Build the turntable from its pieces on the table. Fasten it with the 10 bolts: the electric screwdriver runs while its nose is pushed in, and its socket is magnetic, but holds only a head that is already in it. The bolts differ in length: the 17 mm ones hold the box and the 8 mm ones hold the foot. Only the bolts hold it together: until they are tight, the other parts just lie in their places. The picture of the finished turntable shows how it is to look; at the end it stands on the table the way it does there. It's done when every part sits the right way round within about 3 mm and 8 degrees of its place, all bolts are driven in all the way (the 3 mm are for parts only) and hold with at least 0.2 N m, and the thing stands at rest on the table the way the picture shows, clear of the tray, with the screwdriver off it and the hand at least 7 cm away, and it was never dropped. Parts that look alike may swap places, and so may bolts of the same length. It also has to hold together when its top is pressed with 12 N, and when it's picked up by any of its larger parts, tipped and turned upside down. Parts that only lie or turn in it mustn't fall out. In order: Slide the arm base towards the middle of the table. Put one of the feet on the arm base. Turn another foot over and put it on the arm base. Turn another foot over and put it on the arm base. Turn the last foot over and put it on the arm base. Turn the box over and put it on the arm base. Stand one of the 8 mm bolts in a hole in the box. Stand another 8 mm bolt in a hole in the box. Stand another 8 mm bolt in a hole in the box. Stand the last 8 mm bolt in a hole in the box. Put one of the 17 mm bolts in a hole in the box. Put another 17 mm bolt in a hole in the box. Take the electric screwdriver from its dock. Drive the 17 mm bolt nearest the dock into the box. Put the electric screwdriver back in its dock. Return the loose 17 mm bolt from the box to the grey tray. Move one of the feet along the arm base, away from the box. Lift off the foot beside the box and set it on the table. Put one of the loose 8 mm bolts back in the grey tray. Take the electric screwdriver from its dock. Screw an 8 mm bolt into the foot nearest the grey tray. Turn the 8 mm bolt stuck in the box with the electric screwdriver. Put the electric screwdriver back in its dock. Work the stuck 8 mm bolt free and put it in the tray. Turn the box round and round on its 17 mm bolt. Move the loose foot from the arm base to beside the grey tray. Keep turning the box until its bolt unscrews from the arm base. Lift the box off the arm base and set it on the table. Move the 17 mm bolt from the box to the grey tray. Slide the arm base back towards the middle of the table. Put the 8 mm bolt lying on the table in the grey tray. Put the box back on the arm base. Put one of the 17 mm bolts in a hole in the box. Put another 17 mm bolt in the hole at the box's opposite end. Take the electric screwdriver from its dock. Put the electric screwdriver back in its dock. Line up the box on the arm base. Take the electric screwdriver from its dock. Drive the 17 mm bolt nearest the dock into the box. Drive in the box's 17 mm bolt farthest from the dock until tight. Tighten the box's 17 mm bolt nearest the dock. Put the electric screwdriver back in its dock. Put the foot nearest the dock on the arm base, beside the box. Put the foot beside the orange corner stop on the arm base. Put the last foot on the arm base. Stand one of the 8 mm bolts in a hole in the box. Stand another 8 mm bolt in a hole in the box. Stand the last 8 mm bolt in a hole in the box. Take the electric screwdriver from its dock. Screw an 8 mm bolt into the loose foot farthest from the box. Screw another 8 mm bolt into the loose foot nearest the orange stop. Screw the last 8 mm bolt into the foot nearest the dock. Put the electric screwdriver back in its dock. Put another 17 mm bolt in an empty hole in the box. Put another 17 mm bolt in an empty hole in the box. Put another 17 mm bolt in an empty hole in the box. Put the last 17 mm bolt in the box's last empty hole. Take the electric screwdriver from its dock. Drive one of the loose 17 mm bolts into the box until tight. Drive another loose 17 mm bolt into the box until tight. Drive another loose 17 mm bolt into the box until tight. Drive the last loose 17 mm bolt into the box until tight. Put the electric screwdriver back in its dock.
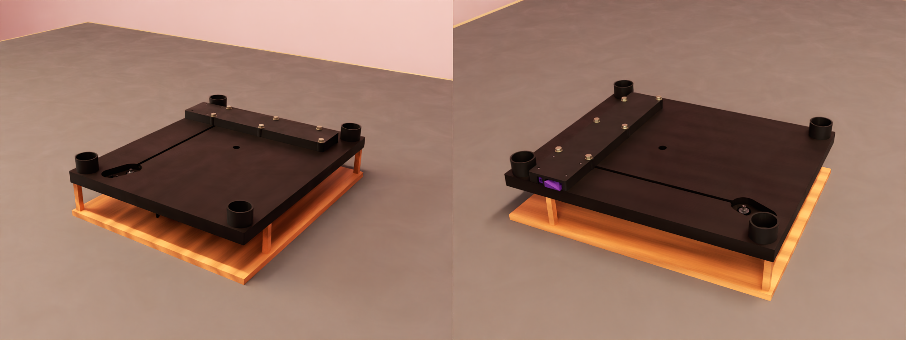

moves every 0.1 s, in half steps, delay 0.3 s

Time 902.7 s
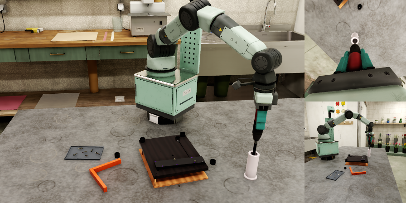C524 R599629476504600499523500597034e547541533

R500530500
R501516502
R500504500
hold
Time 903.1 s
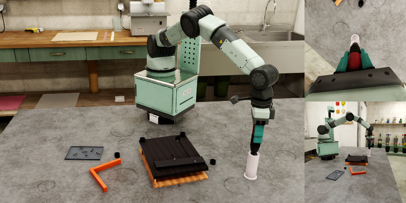C524 R599642476505600499522500597034e548546531

hold
hold
hold
hold
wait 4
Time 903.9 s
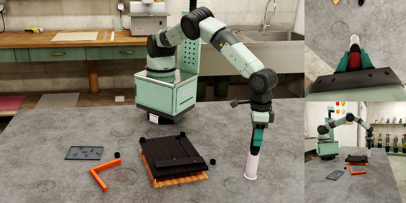C524 R599642476505600499523500597034e548546531

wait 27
R499502498501500502522
hold
hold
R501500502
hold
hold
R500494500
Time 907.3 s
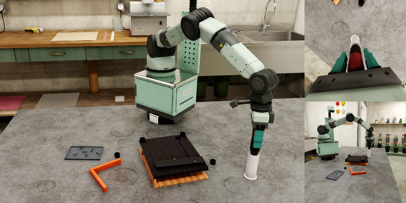C524 R599642476504600500523499597056e548547531

R500484500
R500460500
R500434500
R500414500
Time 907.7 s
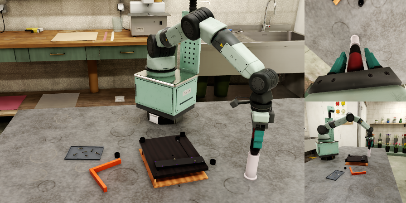C524 R599642476504600500523499597056e548546531

R500406500
R500420500
R500448500
R491472500505502497500
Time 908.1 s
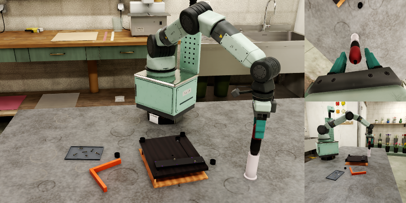C524 R599628477504600499523500597056e546538535

R475484500513506490500
R453504499526514481470
R438532500544524473500
R429552501555534471500
